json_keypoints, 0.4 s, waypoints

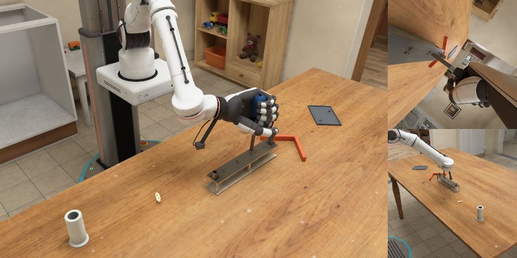R 801 -4 171, 90 41 -17, -43 89 -17, 0, tips 49 92 145, 29 60 90, 8 56 92, -14 51 85, -31 49 80. Base. Camera 1228 -779 717, -60 58 -55, 69 73 1
{"arm": {"points": [692.8, -52.5, 191.3, 804.9, -12.6, 172.7, 796.2, 5.1, 169.3], "thumb": [49.3, 91.8, 145.3], "index": [29.1, 59.6, 90.1], "middle": [7.5, 55.5, 92.1], "ring": [-13.6, 50.9, 85.3], "little": [-30.7, 49.0, 80.1]}, "base": [0.0, 0.0, 0.000]}

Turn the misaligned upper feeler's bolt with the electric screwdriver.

{"arm": {"points": [687.5, -47.1, 192.1, 805.5, -33.6, 172.2, 801.1, -14.4, 168.8], "thumb": [48.6, 92.6, 145.1], "index": [30.1, 65.6, 83.1], "middle": [7.0, 65.2, 85.5], "ring": [-14.6, 60.8, 79.0], "little": [-31.7, 56.0, 73.1]}}
